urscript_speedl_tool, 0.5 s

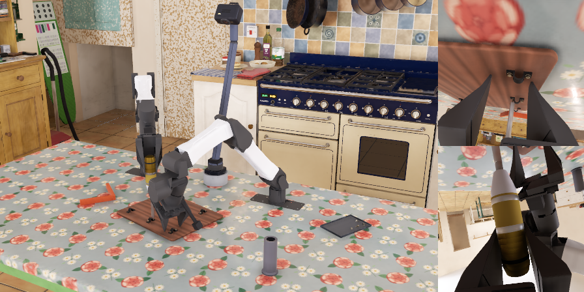R -234 647 1669, 14 48 -87, 99 0 16, 36. L -161 816 1597, -28 85 44, -83 2 -56, 56. Camera 1600, 0 32 95, 100 1 0

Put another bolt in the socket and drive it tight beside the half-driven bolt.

speedl(in_tool([-0.010, -0.001, -0.008, 0.00, -0.03, 0.00]), a=5) # right
rq_move(166) # right
speedl(in_tool([0.000, 0.000, 0.000, 0.00, 0.00, 0.00]), a=5) # left
rq_move(65) # left
